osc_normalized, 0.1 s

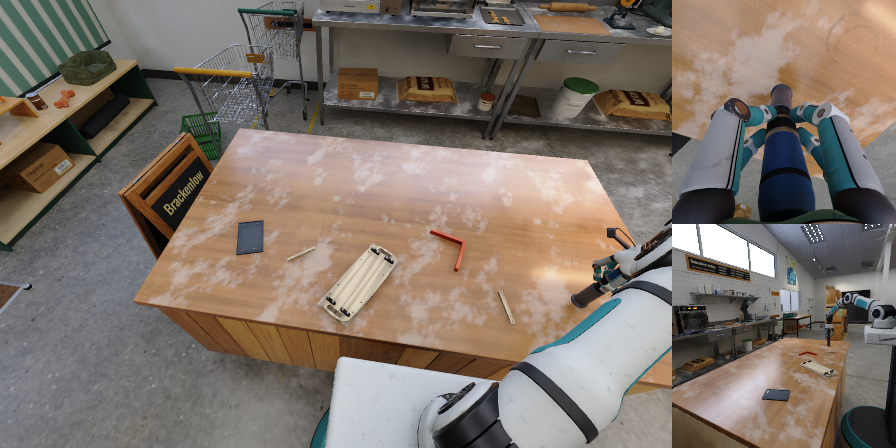R 524 -528 130, 0 0 -100, -47 -88 0, 32, tips 0 -29 147, 23 -8 147, 12 17 147, -13 18 147, -26 -8 147. Base. Camera 17 195 900, 61 9 -78, 15 -99 0

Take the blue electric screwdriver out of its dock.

[0.001, 0.000, 0.014, 0.003, 0.003, 0.000, 0.83, 0.000, 0.068, -0.048, -0.082, 0.026, -0.081, -0.048, -0.071, -0.085, 0.051, -0.070, -0.087, 0.084, 0.029, -0.080, 0.000, 0.000, 0.000]
